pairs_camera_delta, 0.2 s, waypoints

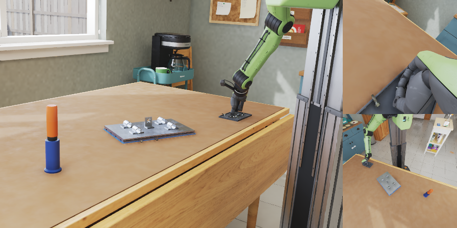R 283 8 1901, -18 95 27, 26 -22 94, 0, tips 18 38 105, 19 52 106, 6 44 72, -10 40 64. Base. Camera 466, 5 -97 -25

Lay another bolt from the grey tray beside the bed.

position x=+0 y=-8 z=-3 rotation rx=-0.8 ry=+0.0 rz=+0.0 thumb thumb_x=+0 thumb_y=+3 thumb_z=-1 index index_x=+0 index_y=-3 index_z=-1 middle middle_x=+0 middle_y=+0 middle_z=-4 ring ring_x=+0 ring_y=+0 ring_z=-4 | base forward=+0 left=+0 turn_left=+0.0
